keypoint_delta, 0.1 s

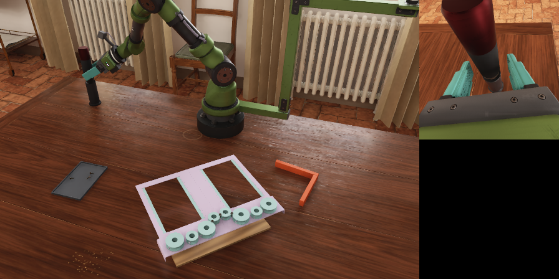R -465 581 1262, -86 51 6, 7 0 100, 62. Camera 1478, -1 58 81, 100 1 0

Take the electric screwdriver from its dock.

R496500500500499499500500499
